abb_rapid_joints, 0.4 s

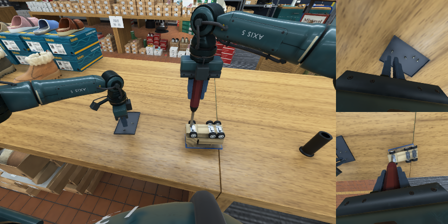R joints 102 6 -90 69 -79 95 53, 505 12 237, 0 0 -100, 18 -98 0, 29. L joints 81 53 -93 91 -96 79 159, 493 300 50, 0 0 -100, 86 51 0, 7. Torso joints 332. Base. Head 13 42. Camera 110 18 507, 73 16 -67, 22 -98 0
T_ROB_R: MoveAbsJ [102.4,6.5,-90.5,69.1,-78.8,95.3,52.9], vmax, fine, tool0;
T_ROB_R: g_MoveTo 29.0;
T_ROB_L: MoveAbsJ [80.9,53.3,-93.4,90.6,-95.6,79.3,158.6], vmax, fine, tool0;
T_ROB_L: g_MoveTo 7.4;
Set_torso [332.0];
Set_base [0.0,0.0,0.0];
Set_head [12.6,42.1];

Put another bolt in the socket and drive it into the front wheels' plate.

T_ROB_R: MoveAbsJ [103.1,6.4,-90.1,68.7,-78.4,96.0,52.7], vmax, fine, tool0;
T_ROB_R: g_MoveTo 0.4;
T_ROB_L: MoveAbsJ [78.8,52.8,-94.0,89.6,-96.8,77.1,157.5], vmax, fine, tool0;
T_ROB_L: g_MoveTo 8.4;
Set_base [0.1,0.1,0.0];
Set_head [12.5,42.1];
